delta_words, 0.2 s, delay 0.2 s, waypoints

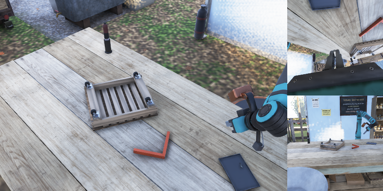R 321 731 630, -28 76 59, -91 -2 -40, 6. Base. Camera 889, -1 68 73, 100 1 0

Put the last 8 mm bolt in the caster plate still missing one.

R left 79 up 36 away 60 tipnear 8 cw 1 tipright 3 close 6 B500501500
